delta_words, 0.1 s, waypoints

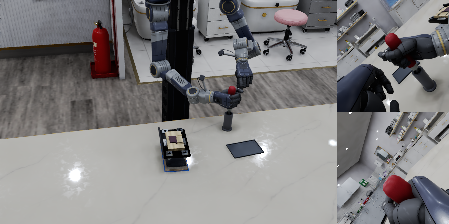R 374 955 1546, 95 -11 29, 28 -9 -95, 0, tips 35 63 103, 20 36 71, 6 36 68, -9 32 63, -22 31 60. L 373 988 1628, 1 97 -26, -4 26 97, 5, tips 18 -33 107, 18 -62 108, 6 -43 74, -10 -40 66, -21 -39 59. Base. Camera 1149, 1 57 82, 100 -2 0

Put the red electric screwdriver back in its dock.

R right 1 down 6 ccw 1t499502499i502510484m500509488r499512492l500511488 L right 1 down 1 tipaway 0 close 1t500500500i500500500m500500500r500500500l500500499 B500501500
